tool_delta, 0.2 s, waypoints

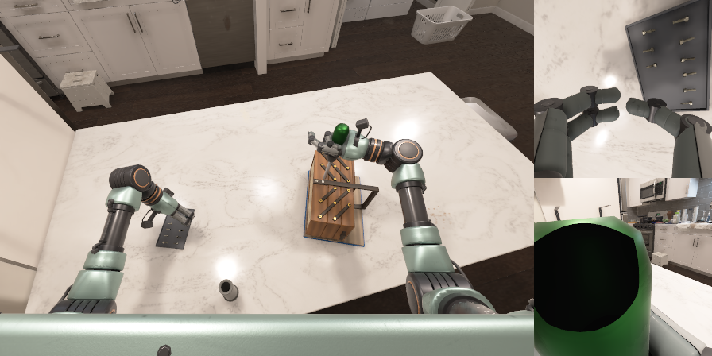R 117 460 446, -94 2 34, 34 2 94, 0, tips 0 5 137, 12 -31 60, -12 -32 62. L -270 712 313, 31 95 -5, -86 30 42, 6, tips 0 12 129, 12 -11 131, -12 -11 130. Base. Head 0 56. Camera 785, 0 83 56, 100 0 0

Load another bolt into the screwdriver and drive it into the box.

R500500500500499500500t500513493i499542461m501542458 L515520512490498520501t500500500i500500500m500500500 B500500500 E500500
